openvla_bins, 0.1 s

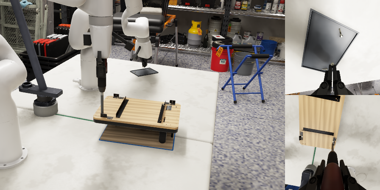R -137 -90 1006, -4 91 41, 0 41 -91, 34. L 13 -198 1832, 6 83 56, -83 -27 48, 2. Camera 610, 5 -91 -40

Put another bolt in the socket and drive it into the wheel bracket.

128 129 128 128 128 128 0 128 128 128 128 128 128 0
